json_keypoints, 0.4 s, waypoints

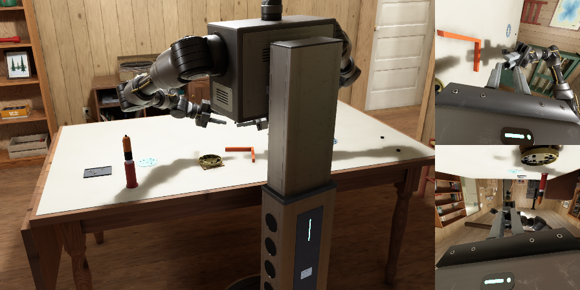R 444 -127 913, 45 87 -18, -88 40 -26, 15. L 472 -73 935, -32 -89 -32, -19 -28 94, 26. Base. Camera -957 743 1509, 81 -44 -39, -49 -87 -3
{"right": {"points": [389.4, -231.7, 933.7, 459.1, -133.8, 917.1, 428.2, -119.7, 908.0]}, "left": {"points": [510.0, 33.7, 973.4, 467.8, -79.8, 956.5, 476.5, -67.0, 912.8]}, "base": [0.0, 0.0, 0.000]}

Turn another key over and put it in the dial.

{"right": {"points": [390.0, -231.0, 933.1, 458.5, -132.6, 916.6, 430.1, -119.5, 908.1]}, "left": {"points": [494.7, 1.8, 962.7, 454.5, -112.3, 945.1, 463.4, -99.3, 901.5]}}
